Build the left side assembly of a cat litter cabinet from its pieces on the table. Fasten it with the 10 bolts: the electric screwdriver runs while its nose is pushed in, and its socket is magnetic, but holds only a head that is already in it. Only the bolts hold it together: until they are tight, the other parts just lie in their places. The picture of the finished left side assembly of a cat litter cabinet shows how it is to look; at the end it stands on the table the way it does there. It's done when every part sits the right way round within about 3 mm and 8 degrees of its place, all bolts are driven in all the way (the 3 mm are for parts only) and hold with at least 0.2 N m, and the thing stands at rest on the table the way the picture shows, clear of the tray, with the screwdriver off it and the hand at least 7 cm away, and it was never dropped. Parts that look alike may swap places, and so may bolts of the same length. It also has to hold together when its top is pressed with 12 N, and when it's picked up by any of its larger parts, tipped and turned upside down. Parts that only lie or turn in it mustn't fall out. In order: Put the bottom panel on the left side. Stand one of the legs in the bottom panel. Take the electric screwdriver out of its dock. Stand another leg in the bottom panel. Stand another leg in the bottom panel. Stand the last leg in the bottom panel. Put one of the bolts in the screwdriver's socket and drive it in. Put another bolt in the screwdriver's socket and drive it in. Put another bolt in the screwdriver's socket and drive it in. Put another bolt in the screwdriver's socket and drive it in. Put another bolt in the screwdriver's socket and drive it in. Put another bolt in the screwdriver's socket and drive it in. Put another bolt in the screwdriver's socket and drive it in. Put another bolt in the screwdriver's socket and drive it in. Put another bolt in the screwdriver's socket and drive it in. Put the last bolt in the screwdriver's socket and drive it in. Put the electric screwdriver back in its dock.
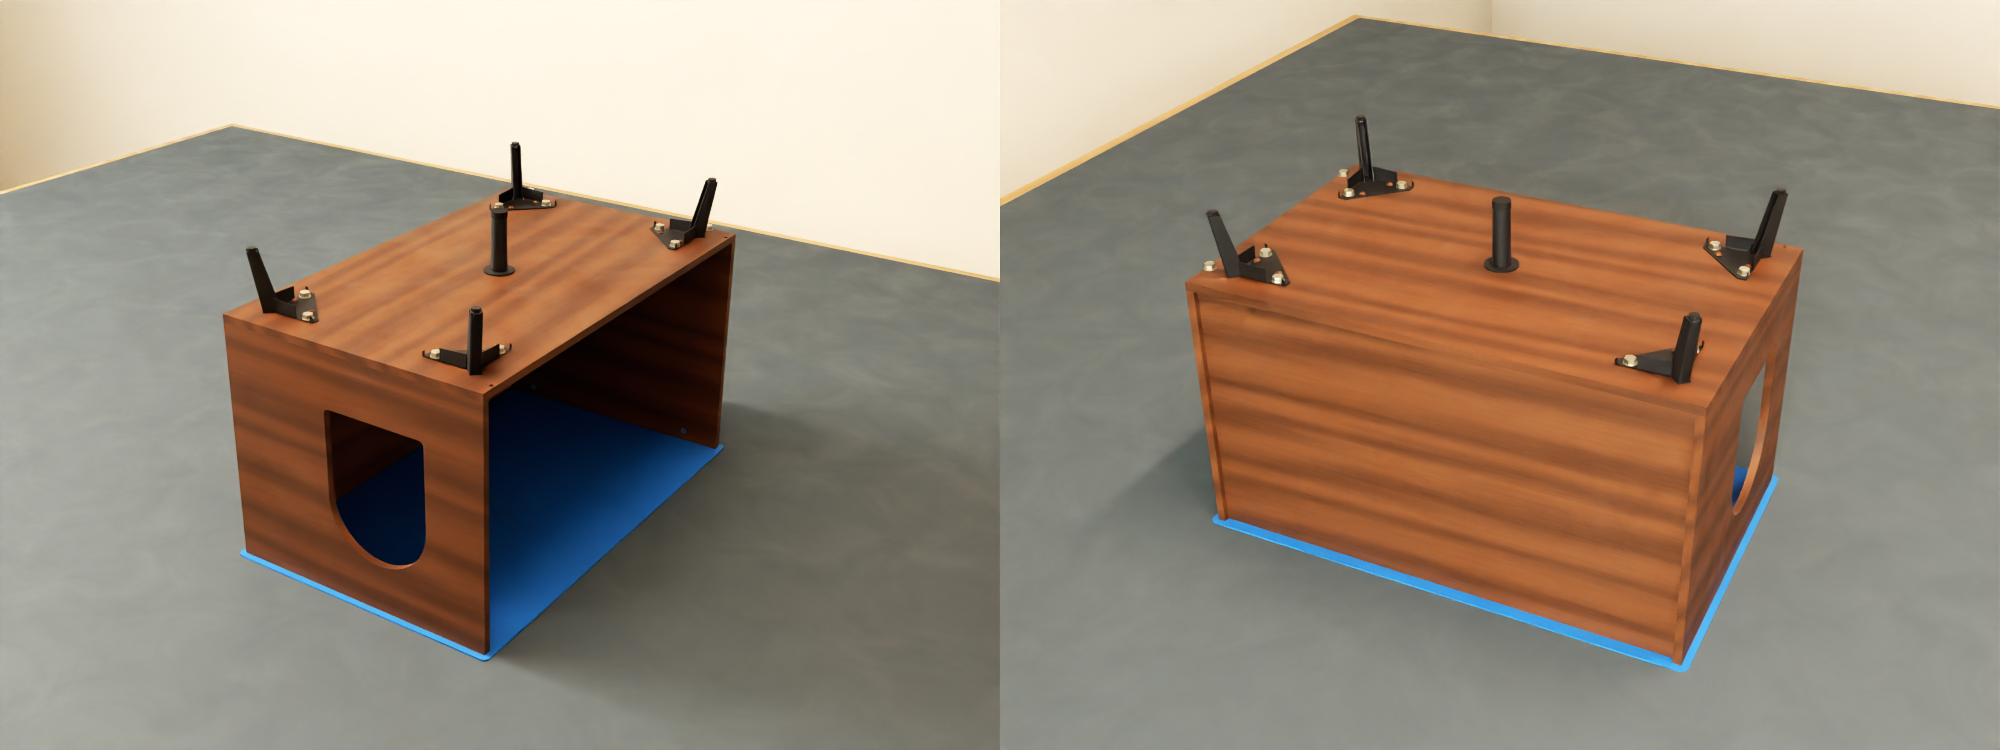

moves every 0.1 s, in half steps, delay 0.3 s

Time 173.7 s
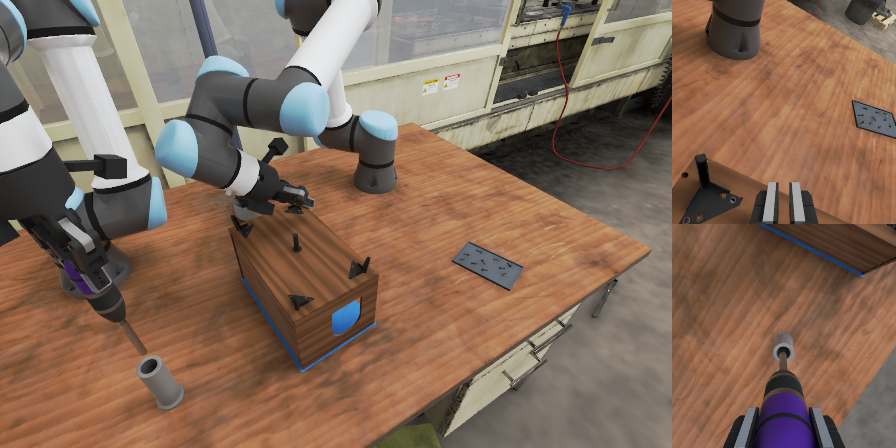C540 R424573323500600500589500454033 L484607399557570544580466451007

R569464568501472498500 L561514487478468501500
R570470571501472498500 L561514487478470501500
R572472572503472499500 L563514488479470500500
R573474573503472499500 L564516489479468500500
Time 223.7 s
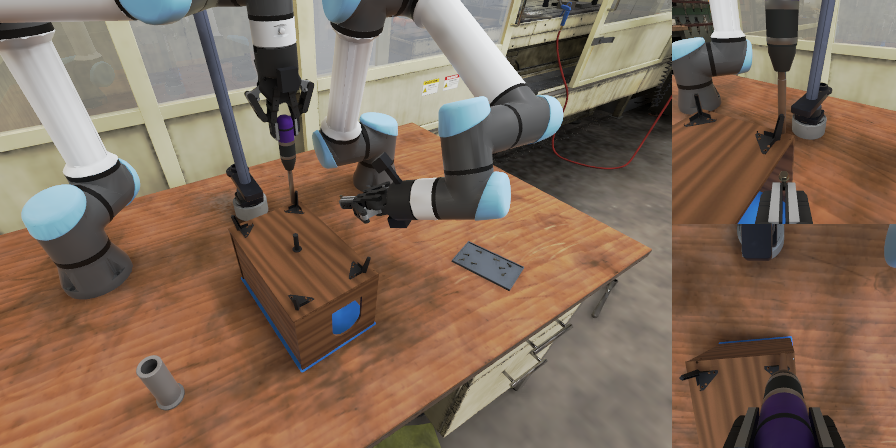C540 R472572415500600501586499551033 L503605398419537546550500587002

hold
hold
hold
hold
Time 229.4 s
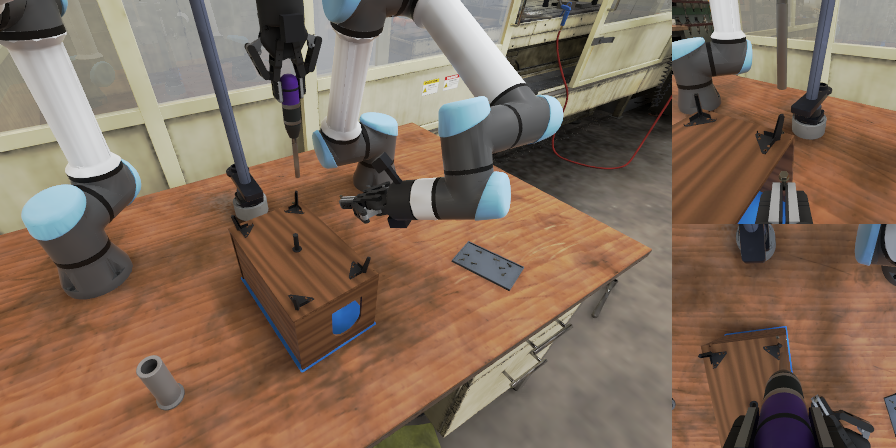C540 R479550411501600501589499545033 L503605398419537546550500587002

R568490463500514500500
R556502472500512500500
R536512482500508500500
R517516491500504500500
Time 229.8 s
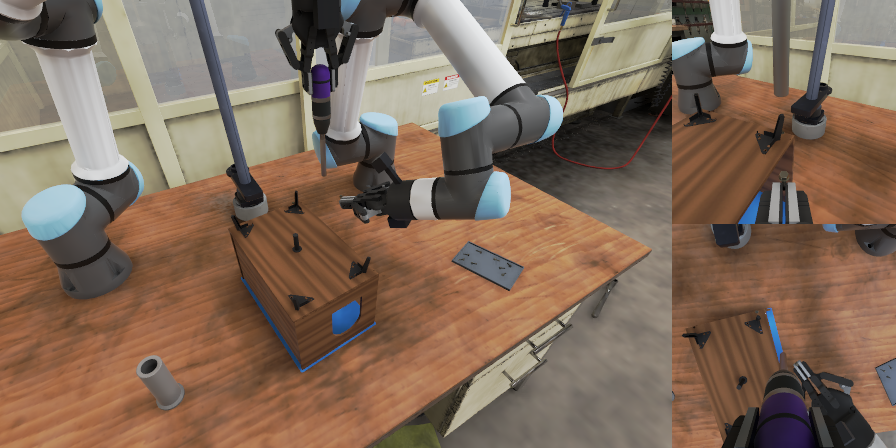C540 R495546402500600501594500534033 L503605398419537546550500587002

R505510499499502497500
hold
R500498500
hold
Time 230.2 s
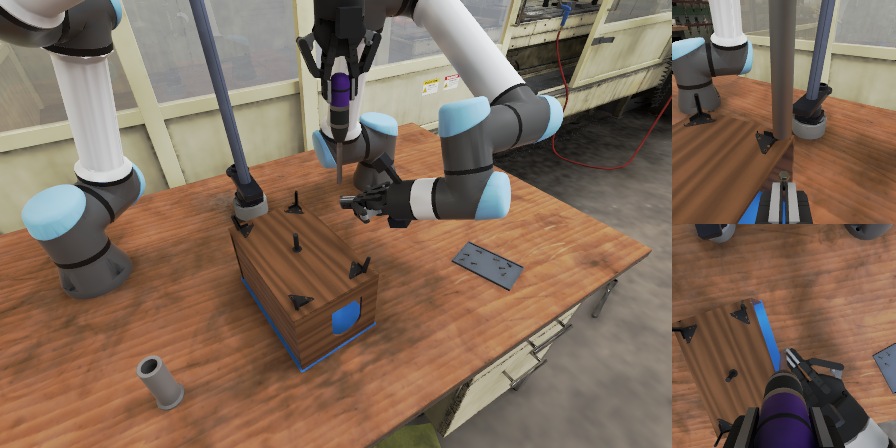C540 R500549399500600501595499530033 L503605398419537546550500587002

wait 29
R500500500
R500506500
R500514500
R500518500
R500520500
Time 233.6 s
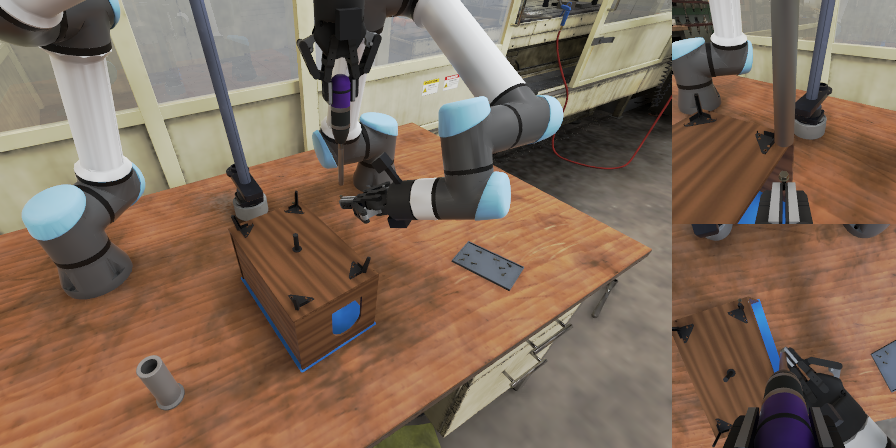C540 R500550399501600500595499530033 L503605398419537546550500587002

R500518500
R500516500
R500512500 L500498500
R500506500500498500500
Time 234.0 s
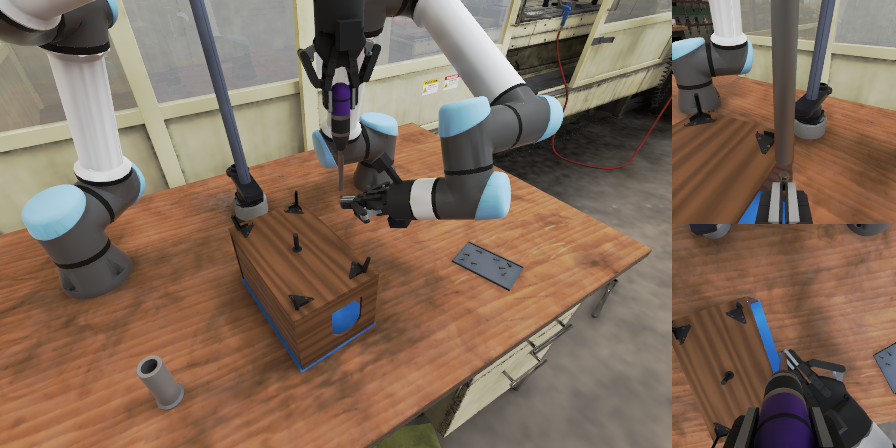C540 R500554399501600500595499530033 L503605398419537546550500587002

R500500500500492500500
R500500500500488500500
R500500500500504500500
R500500500500522500500
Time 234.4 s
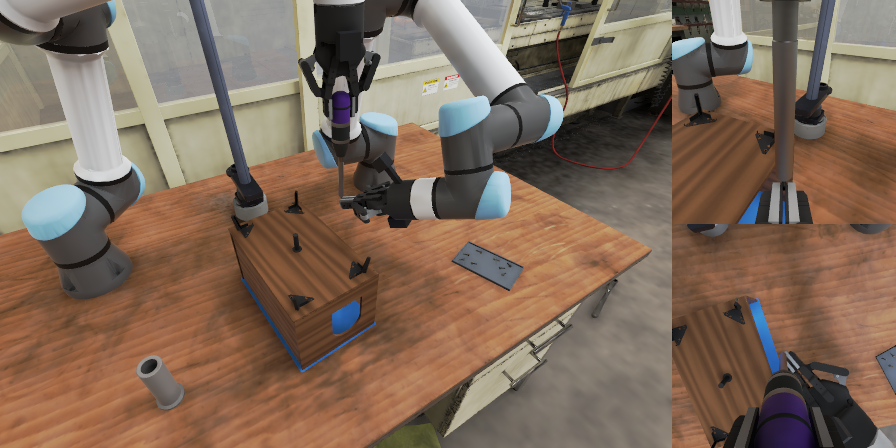C540 R500556399501600500595499532033 L503605398419537546550500587002

R500500500500512500500
R500502500500494500500
hold
hold
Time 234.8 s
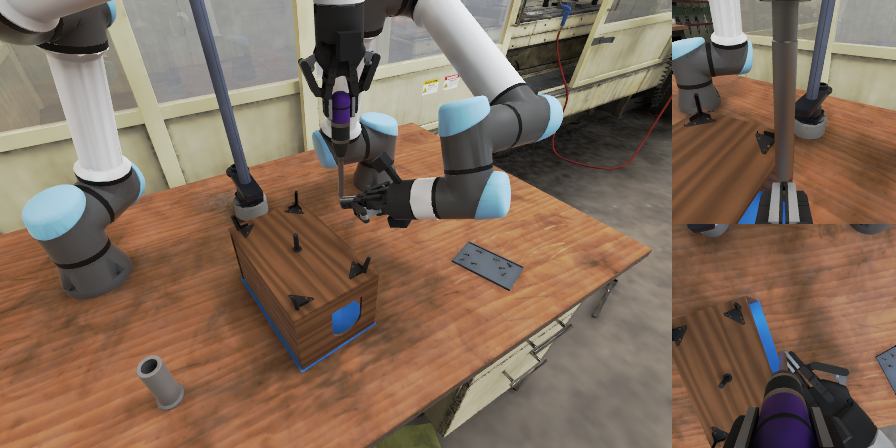C540 R500556399501600501596499527033 L503605398419537546550500587002

R500498500500498500500
hold
hold
hold
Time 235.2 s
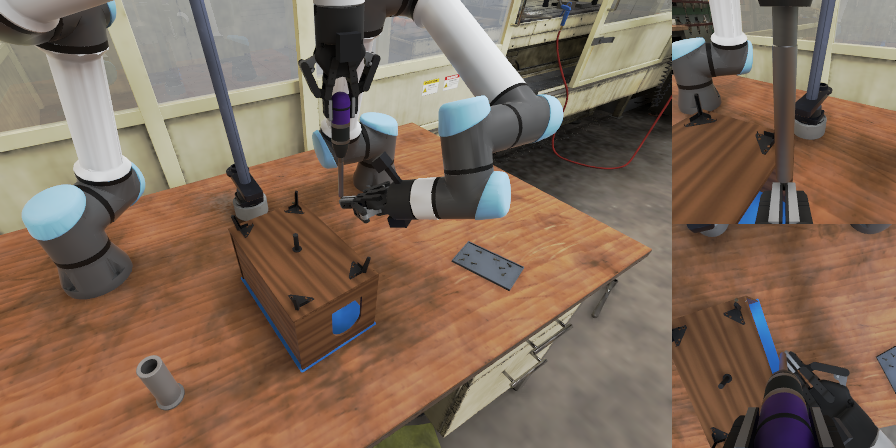C540 R500557399501600501595499530033 L503605398419537546549500587002

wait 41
L500502500500500500514
L500502500500500500506
hold
hold
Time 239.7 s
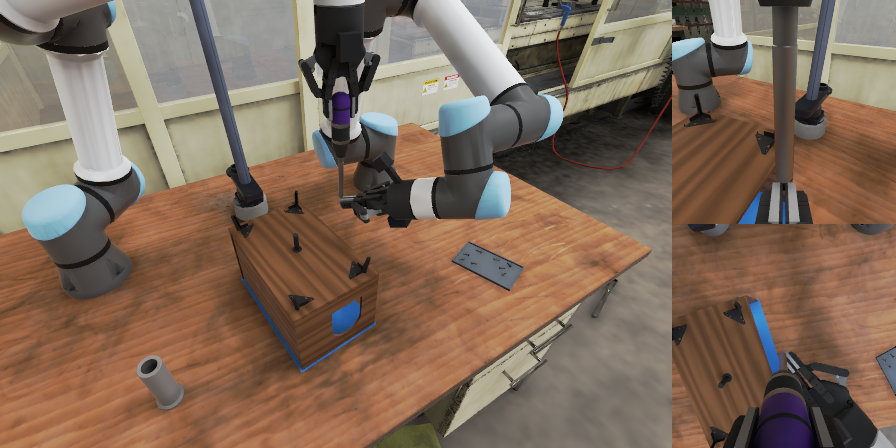C540 R500557399501600501595499531033 L503605398419537546550500587013

R497496501 L504500498
R487490506 L517498491
R472482512 L535500483499500497497
R453476509 L556506479496498491500
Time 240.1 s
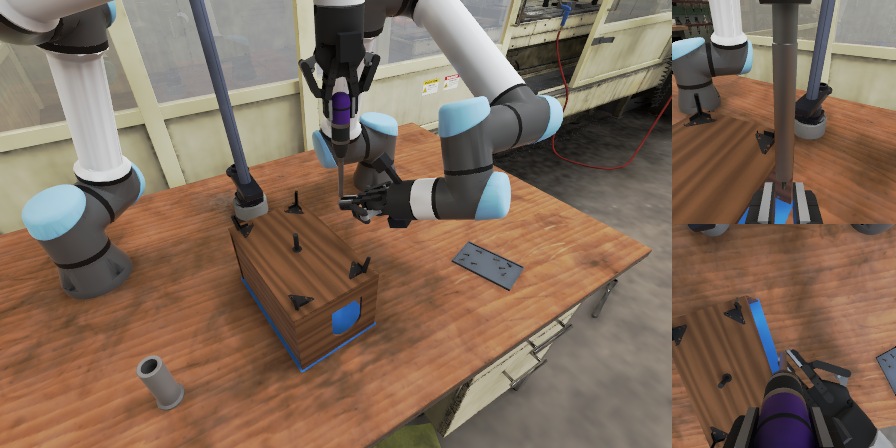C540 R500556399501600501595499531033 L503605398419537546550500587012

R434476506 L573514482494494483500
R418478498 L582522490493492473500
R409482493 L584524496490492466500
R404484490 L578526501489492463500
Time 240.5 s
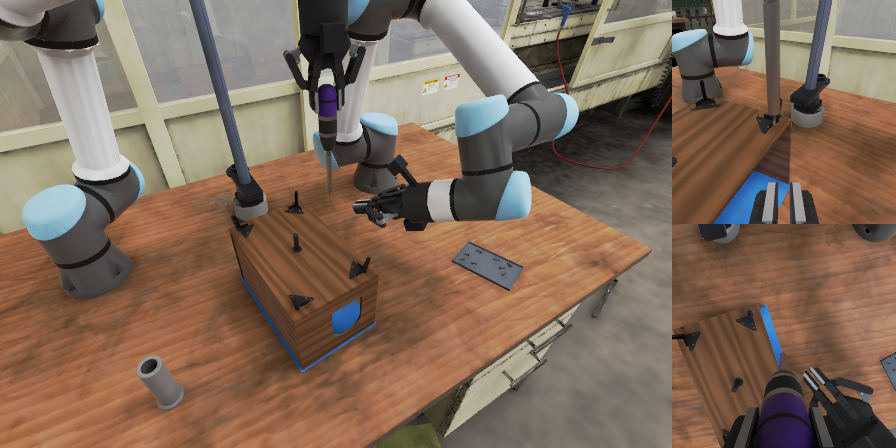C540 R490552401501600501595499531033 L514607394421543543548498588008

R404490486 L573528506489490463500
R403496483 L570528506489490463500
R403502483 L569528508490490462500
R406510482 L567528509490492462500
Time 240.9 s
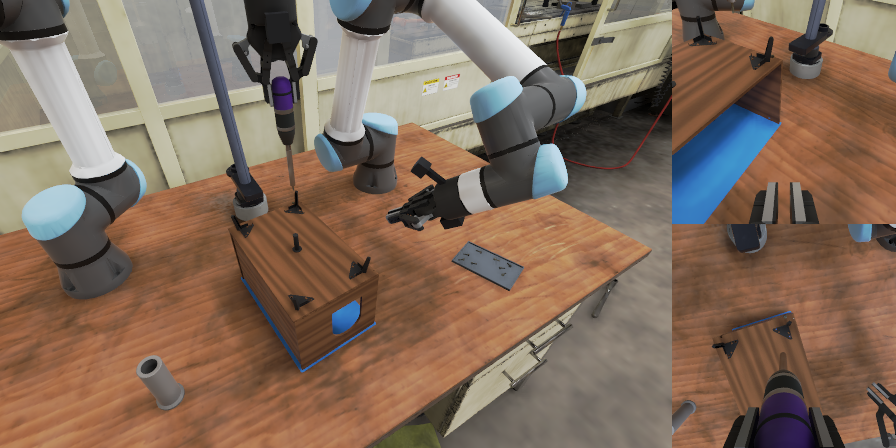C540 R469550399501600501595498531033 L532613394432564534540494591008

R413522482 L567530509489492463500
R432534486 L564530510487490462500
R453544489 L564530510488490461500
R476550493 L563532511490492462500
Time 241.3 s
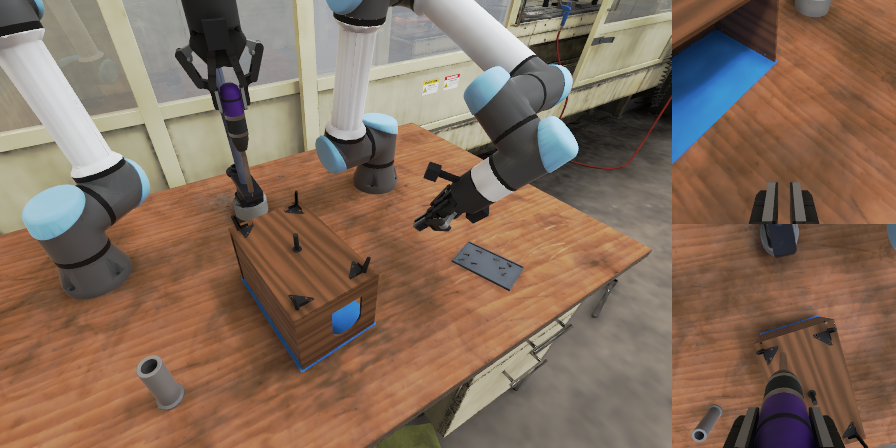C540 R449553395501600501595498531033 L547619395449582525532492594008

R494546499 L563534511489492463500
R500536500 L561534510487490462500
R502526501 L558534511488490461500
L560538512490490462500
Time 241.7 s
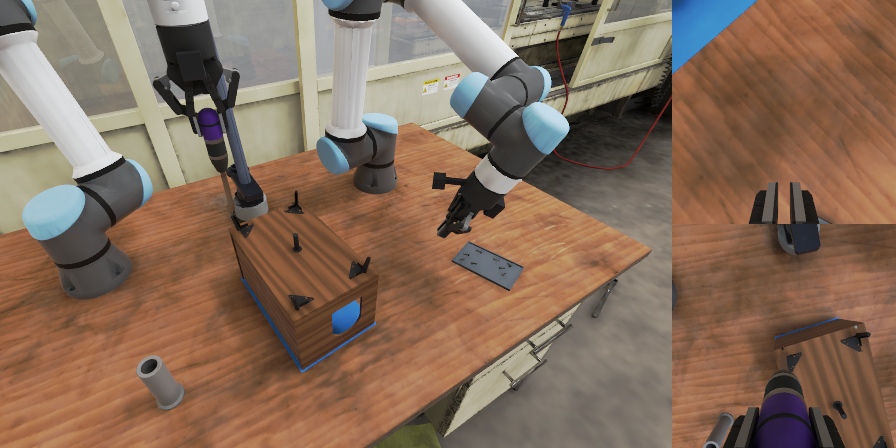C540 R442564394501600501595499531033 L561626397471595515523492597008

R500502500 L560542512490490462500
L560548512488490461500
L557552510489492463500
L548556509490494469500
